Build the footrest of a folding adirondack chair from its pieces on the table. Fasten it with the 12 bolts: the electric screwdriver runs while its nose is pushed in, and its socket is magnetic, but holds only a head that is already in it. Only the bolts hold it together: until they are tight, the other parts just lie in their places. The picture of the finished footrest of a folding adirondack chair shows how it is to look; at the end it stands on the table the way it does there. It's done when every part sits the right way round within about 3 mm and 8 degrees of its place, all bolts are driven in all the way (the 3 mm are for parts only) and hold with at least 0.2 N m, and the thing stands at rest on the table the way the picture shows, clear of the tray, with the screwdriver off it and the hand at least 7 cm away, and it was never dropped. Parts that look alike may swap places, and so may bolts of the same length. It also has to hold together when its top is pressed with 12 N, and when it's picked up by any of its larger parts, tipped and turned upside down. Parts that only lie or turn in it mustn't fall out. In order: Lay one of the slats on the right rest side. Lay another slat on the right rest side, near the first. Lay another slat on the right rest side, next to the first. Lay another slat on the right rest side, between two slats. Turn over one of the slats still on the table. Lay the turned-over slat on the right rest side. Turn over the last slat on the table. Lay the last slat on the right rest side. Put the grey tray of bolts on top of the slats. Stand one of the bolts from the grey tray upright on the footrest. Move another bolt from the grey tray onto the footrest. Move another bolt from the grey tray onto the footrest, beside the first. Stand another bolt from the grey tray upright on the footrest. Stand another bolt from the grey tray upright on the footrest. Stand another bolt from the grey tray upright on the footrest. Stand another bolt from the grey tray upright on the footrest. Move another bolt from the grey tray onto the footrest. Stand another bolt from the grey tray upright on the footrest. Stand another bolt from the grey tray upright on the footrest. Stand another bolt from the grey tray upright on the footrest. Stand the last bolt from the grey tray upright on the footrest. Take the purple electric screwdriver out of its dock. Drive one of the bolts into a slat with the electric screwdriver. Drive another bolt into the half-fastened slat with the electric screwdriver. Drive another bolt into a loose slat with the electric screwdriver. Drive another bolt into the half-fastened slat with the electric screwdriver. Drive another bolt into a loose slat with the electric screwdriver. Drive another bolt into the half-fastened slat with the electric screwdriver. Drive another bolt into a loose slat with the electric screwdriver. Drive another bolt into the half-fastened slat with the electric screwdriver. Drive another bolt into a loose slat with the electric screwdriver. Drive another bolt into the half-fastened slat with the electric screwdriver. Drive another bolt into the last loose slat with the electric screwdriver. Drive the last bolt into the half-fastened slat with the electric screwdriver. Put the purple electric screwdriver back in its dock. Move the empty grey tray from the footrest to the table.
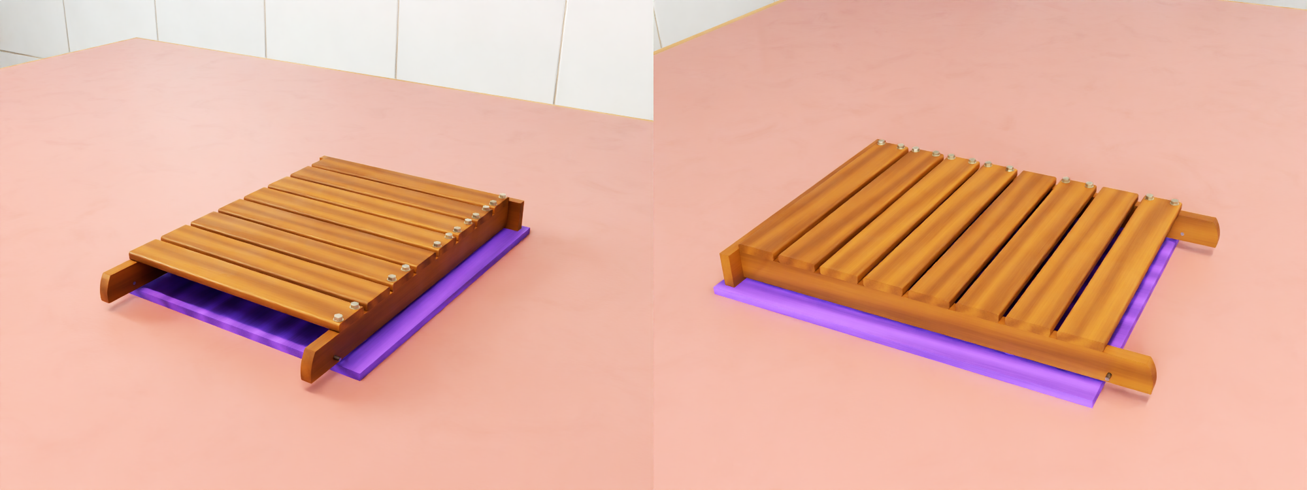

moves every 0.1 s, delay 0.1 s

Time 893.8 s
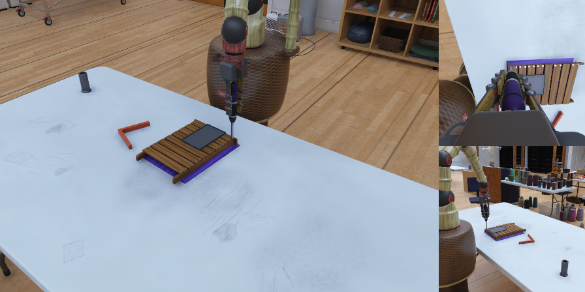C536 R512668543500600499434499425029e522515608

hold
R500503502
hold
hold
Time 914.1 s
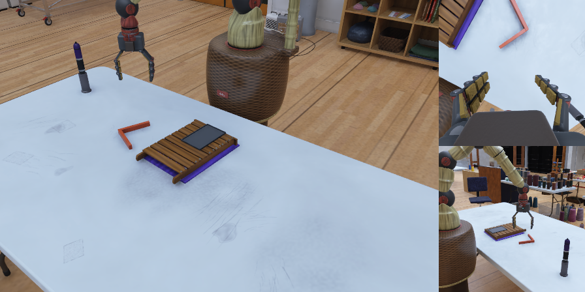C536 R418665597500600502400500501110e480517631

R541510470499511499500
R539511469499512499500
R539511469499512499500
R541510470499512499500
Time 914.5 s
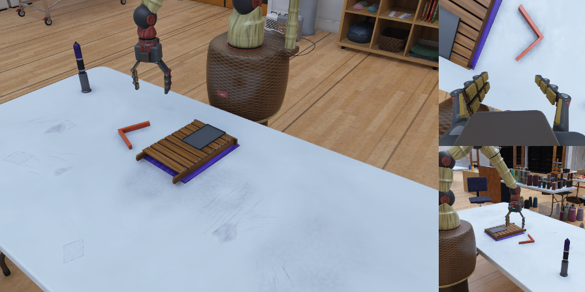C536 R436670583500600501402500520110e487518624

R542510470499512500500
R542510468499512500500
R541511468499512499500
R540512469499512499500
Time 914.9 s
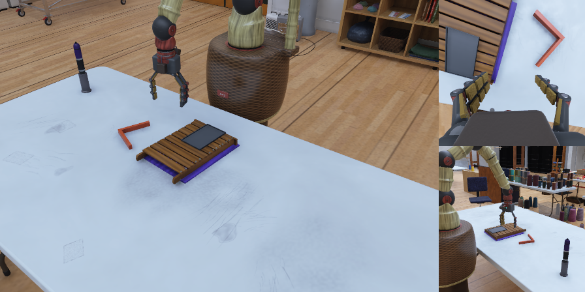C536 R456676568499600501408499540110e495520613

R540512469499512499500
R541511469499512499500
R540510470499511499500
R537510472498511499500
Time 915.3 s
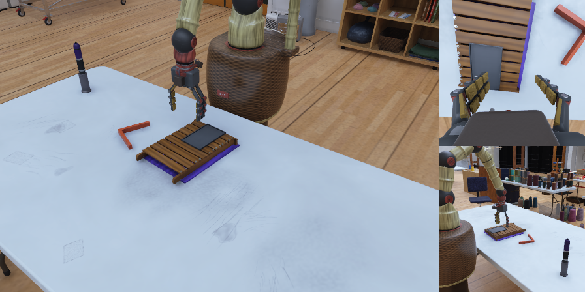C536 R474681554500600501417499556110e502525603

R529509478498509499500
R519508486499505499500
R509505492499503499500
hold
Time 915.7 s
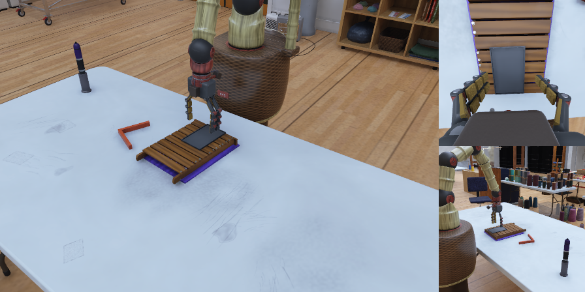C536 R485686546500600500424500565110e506527597

hold
hold
hold
hold
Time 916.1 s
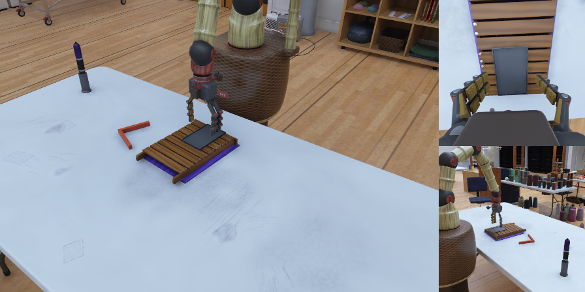C536 R486686545500600500425501566110e506528597

hold
R500498501
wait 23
R500503502
R501510502
R501515502500499499500
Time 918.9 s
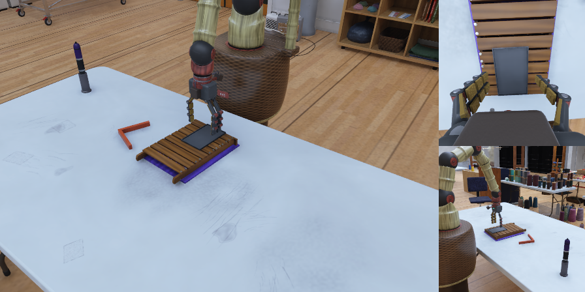C536 R486687545500600500425501566110e506528597

R500515501
R500513501
R500509501
R500506501
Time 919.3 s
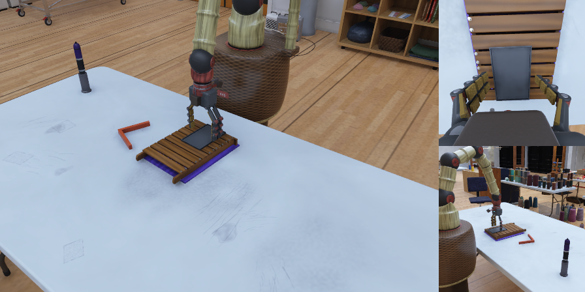C536 R486694545501600500424501565110e504533593

R500504501
hold
R500499501
R500498501499500500460
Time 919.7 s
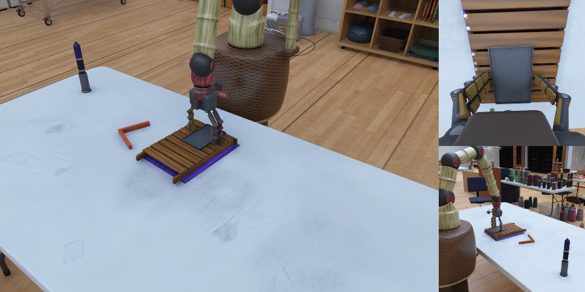C536 R486696545501600500424501565110e504535591

R500498501500500500460
R500498501500500500460
hold
R500499502500500500460
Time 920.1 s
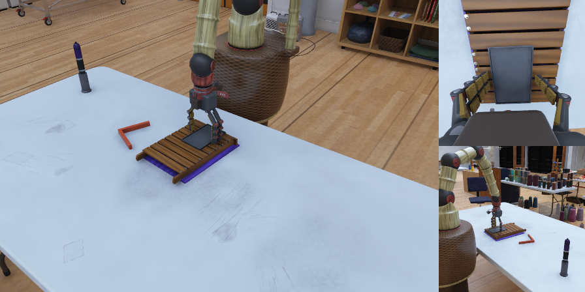C536 R486696545501600500424501565106e504535591

R500498501500500500460
R500499501499500500460
R500499501499500500490
R500499501500500500490
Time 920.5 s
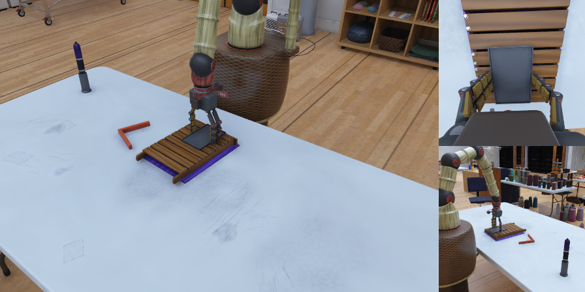C536 R486696545501600499424501565096e504535591

R500499501500500500490
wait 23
R500497501
R500493501
R501487500
R504482497
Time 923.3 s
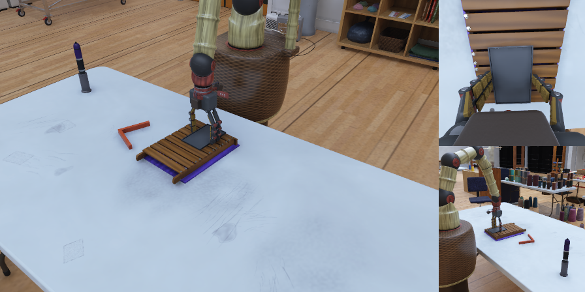C536 R486696545501600500424501565096e504534592

R510478493
R519482485
R527487477
R534493472
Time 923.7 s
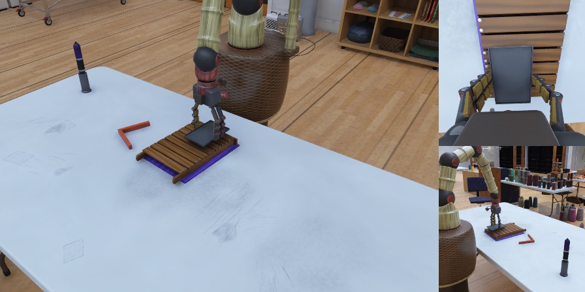C536 R491690541501600499424501565096e508531593

R537494469
R538496469
R537498468
R537501468
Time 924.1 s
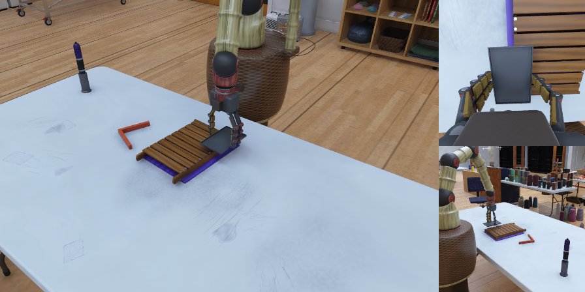C536 R507689528500600500425500566096e517533587

R535506470
R529514475
R520518482
R510519491499501499500
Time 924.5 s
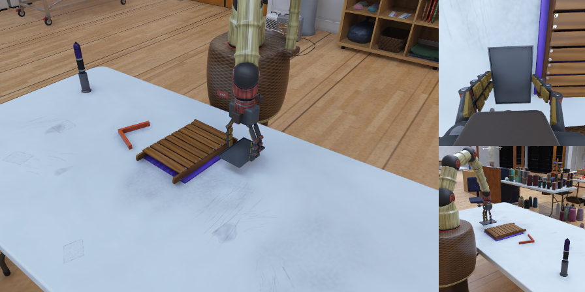C536 R522694514501600500424500566096e525541578

R504516497
R500511501
R500507501
R500504501
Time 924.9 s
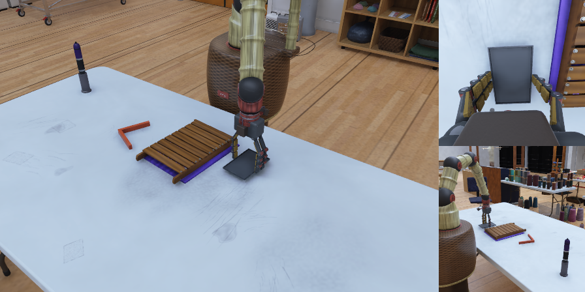C536 R525704511501600500425501566096e527549573

R500503501
R500500500
R500499500
hold
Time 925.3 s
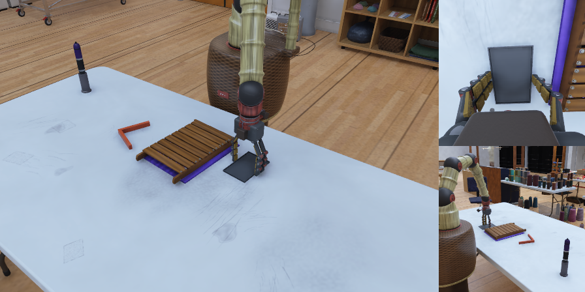C536 R525706512501600500425501566096e527550572

hold
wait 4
R499502501499500500514
R499502501499500500510
hold
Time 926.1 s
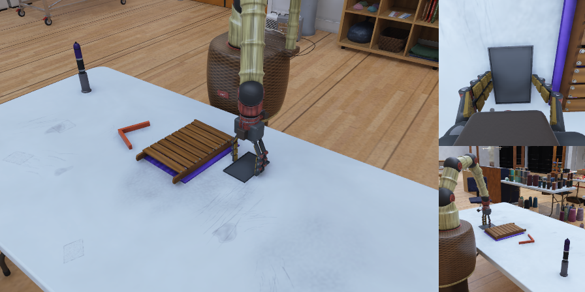C536 R525706511501600499425501566096e527551572

hold
hold
R500498503
R500496503
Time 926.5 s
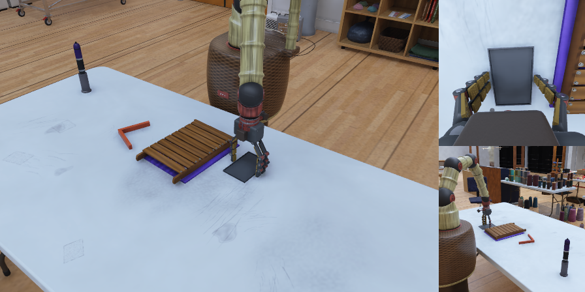C536 R525707511501600499425501566106e527551572

R500490502
R500481501
R500471501
R499463502
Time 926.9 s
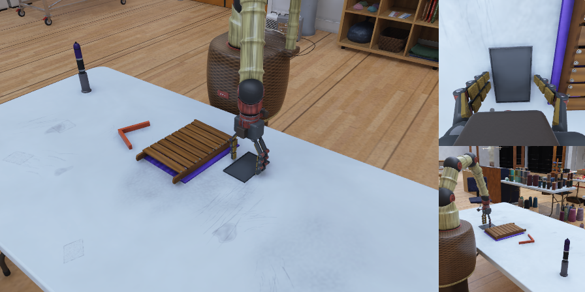C536 R525703511501600499425502566106e527548573

R499456502
R499454502
R500455500
R501461500
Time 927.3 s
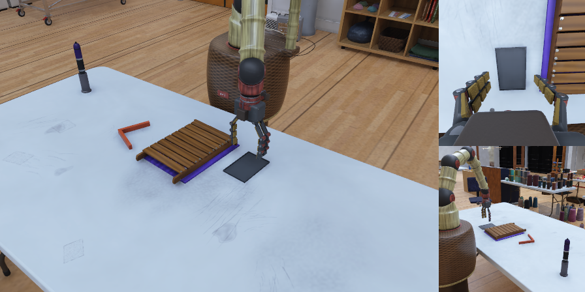C536 R525686512501600498425502566106e527536581

R500472500
R499482501
R499491501
hold
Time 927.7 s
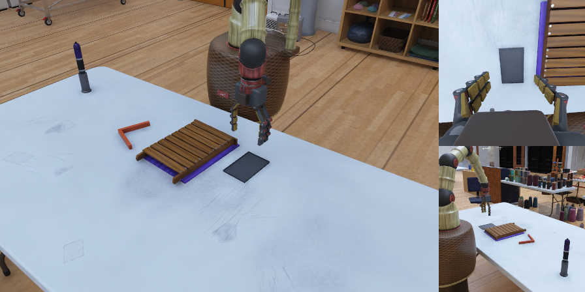C536 R525673511501600499425502566106e527529586

hold
hold
hold
R500498502
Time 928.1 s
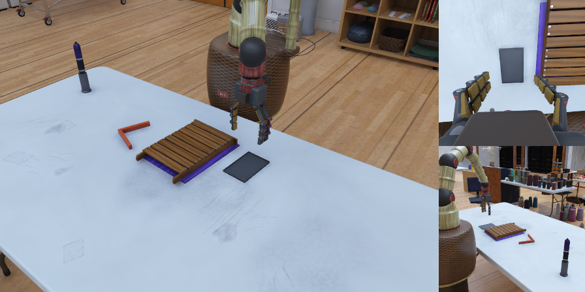C536 R525673511501600499425502566106e527529586

hold
hold
hold
hold
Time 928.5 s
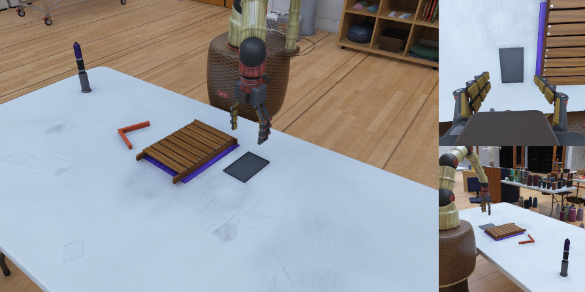C536 R525673511501600499425502566106e527529586

hold
hold
hold
hold
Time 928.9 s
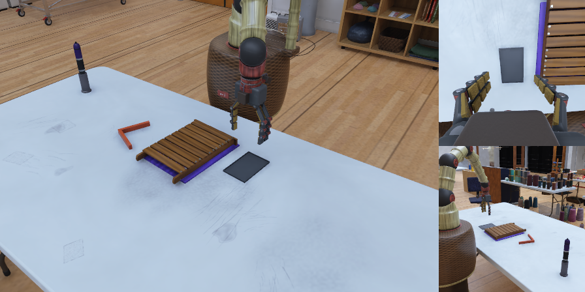C536 R525673511501600499425502566106e527529586

done
